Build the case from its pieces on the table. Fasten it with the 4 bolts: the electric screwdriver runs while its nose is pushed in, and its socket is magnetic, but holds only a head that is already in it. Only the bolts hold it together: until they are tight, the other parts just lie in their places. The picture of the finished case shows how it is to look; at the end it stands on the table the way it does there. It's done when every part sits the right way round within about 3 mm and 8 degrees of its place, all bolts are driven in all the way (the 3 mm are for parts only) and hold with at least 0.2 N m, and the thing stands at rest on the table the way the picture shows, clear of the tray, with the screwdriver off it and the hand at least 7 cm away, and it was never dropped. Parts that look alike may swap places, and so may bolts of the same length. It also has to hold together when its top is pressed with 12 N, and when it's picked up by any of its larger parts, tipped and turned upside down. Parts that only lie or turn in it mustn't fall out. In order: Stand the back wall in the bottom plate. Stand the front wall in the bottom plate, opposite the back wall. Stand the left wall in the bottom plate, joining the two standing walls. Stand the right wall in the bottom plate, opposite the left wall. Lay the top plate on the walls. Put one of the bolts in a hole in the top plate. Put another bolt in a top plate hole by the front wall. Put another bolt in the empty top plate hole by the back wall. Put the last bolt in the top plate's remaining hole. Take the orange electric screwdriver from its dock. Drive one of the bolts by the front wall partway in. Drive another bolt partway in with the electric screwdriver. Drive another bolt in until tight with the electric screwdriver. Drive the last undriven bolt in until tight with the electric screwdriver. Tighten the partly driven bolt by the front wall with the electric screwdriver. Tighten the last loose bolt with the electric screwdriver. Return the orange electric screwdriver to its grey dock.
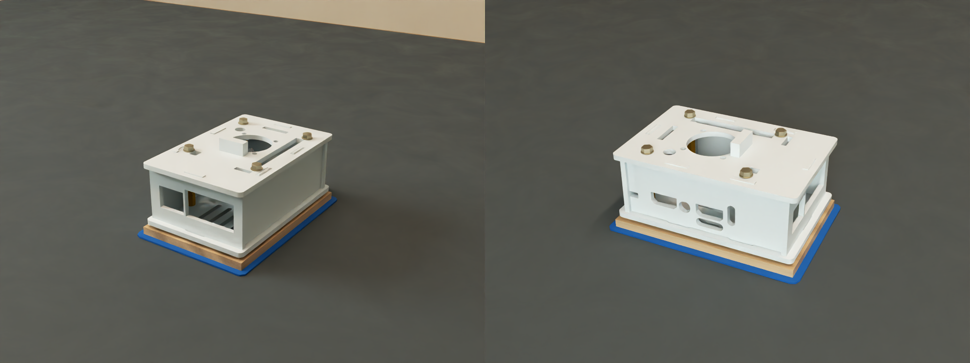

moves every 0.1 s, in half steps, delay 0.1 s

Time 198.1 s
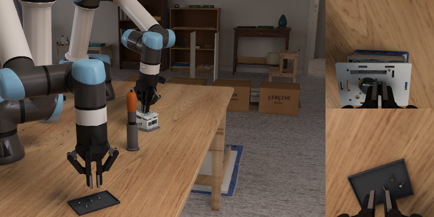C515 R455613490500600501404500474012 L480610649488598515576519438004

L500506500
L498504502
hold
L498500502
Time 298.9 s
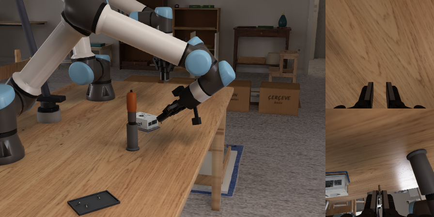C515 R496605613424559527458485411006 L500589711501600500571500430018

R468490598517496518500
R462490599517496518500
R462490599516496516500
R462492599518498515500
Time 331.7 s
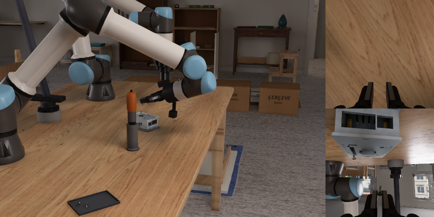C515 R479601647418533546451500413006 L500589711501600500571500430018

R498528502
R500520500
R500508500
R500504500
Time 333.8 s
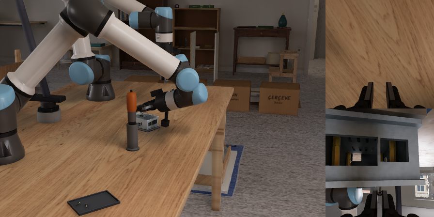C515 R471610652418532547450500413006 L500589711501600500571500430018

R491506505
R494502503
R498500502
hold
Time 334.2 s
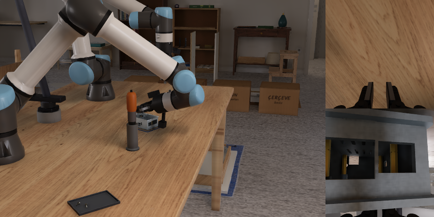C515 R469611653418532547450500413006 L500589711501600500571500430018

hold
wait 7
R500502498
R500504498
R502506498
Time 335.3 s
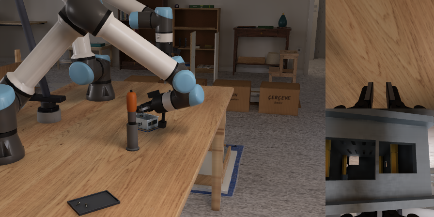C515 R469611653418533547450500413006 L500589711501600500571500430018

hold
R500504500
R500504500
R498502500
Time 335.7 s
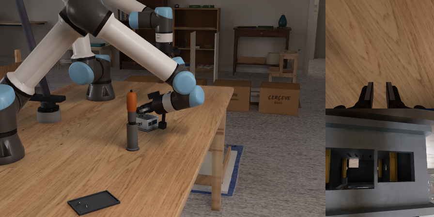C515 R469612652418532547450500413006 L500589711501600500571500430018

R498502500
R498502502
R498502502
hold
R500502498
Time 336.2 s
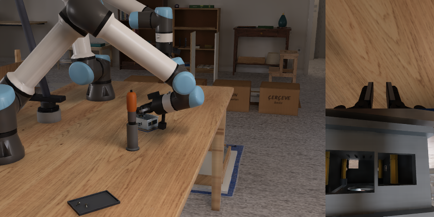C515 R469612653418533547450500413006 L500589711501600500571500430018

R502500498
hold
hold
hold
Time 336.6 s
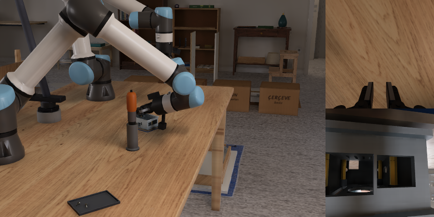C515 R469613652418533547450500413006 L500589711501600500571500430018

hold
hold
R500502500
hold
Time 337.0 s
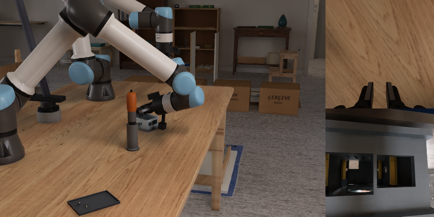C515 R469613652418533547450500413006 L500589711501600500571500430018

hold
hold
hold
hold
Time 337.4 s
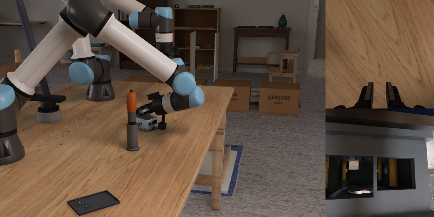C515 R469613652418533547450500413006 L500589711501600500571500430018

hold
hold
hold
hold
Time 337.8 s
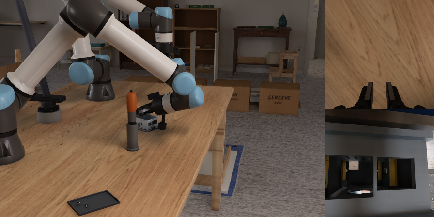C515 R469613652418533547450500413006 L500589711501600500571500430018

hold
hold
hold
hold
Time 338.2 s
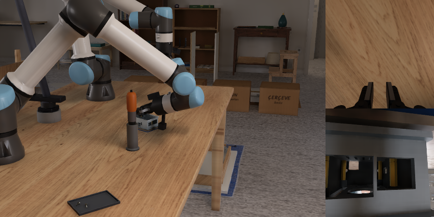C515 R469613652418533547450500413006 L500589711501600500571500430018

hold
hold
hold
hold
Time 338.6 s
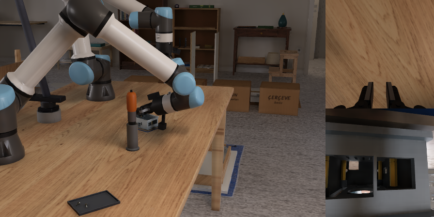C515 R469613652418533547450500413006 L500589711501600500571500430018

hold
hold
hold
hold
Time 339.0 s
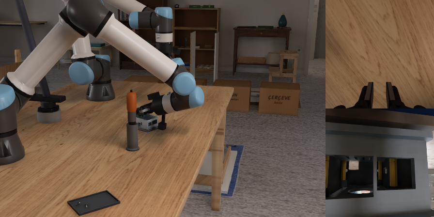C515 R469613652418533547450500413006 L500589711501600500571500430018

hold
hold
hold
hold
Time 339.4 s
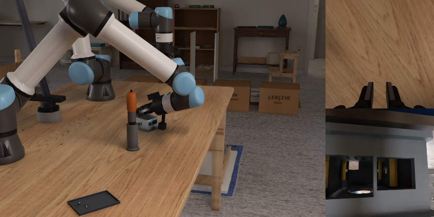C515 R469613652418533547450500413006 L500589711501600500571500430018

hold
hold
hold
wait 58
R500500500500500500507
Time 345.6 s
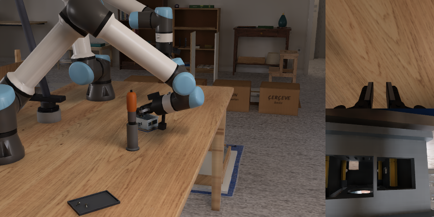C515 R469613652418533547450500413006 L500589711501600500571500430018

hold
hold
hold
hold
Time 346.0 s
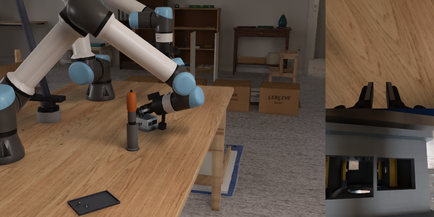C515 R469613652418533547450500413013 L500589711501600500571500430018

R500498500
R500492500
R504482497500500500503
R509470495
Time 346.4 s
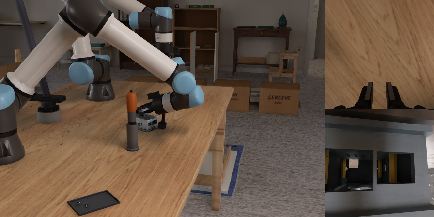C515 R470611652418532547450500413017 L500589711501600500571500430018

R516464485500500498495
R523462474497500496500
R530468457495500495500
R536478440495500493500
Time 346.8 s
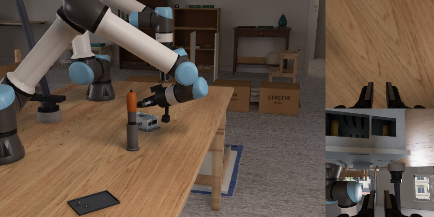C515 R474603647419536546450500413012 L500589711501600500571500430018

R539492421494500489500
R539502411492500485500
R541506407489500483500
R543506407489498483500
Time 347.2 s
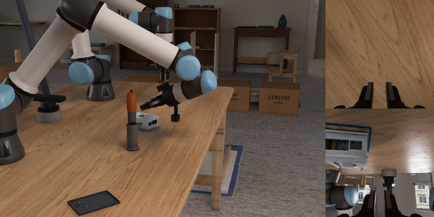C515 R483603628424546545450500414012 L500589711501600500571499430018

R543508405489498483500
R541510405489500483500
R539510405489500481500
R534508404489498481500
